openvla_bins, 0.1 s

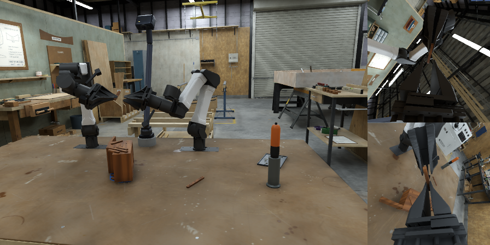R -293 -109 1097, 92 37 11, 33 -63 -71, 5. L -248 -101 1114, -93 -34 -11, 31 -62 -72, 21. Camera 419, -3 -98 -21

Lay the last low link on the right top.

128 128 128 128 128 128 0 124 125 128 127 128 130 71
